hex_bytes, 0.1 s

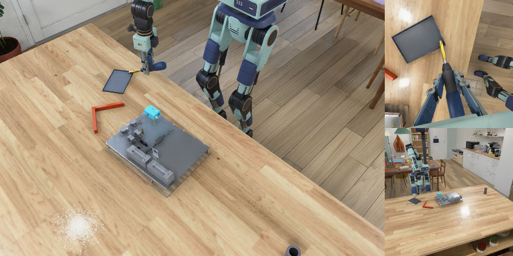R -197 940 1168, -3 100 1, 36 0 93, 29. Base. Camera 1765, 0 75 66, 100 0 0

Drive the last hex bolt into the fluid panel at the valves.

8018057C7800800800FFF800800800
